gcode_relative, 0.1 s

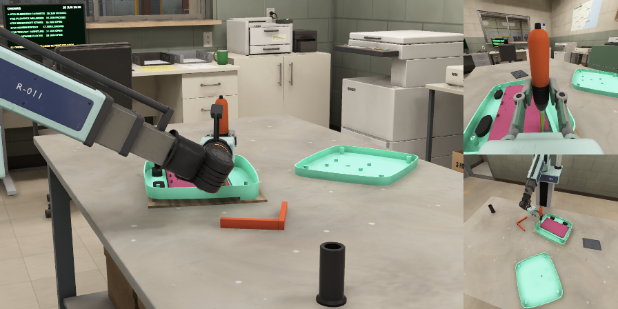R 652 151 153, 48 87 8, 87 -48 1, 29. Base. Camera 56 -1239 473, 40 89 -23, 91 -41 -1

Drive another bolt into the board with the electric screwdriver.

G91 G1 X0.0 Y0.0 Z0.0 A0.0 B0.0 C0.0 S0.0
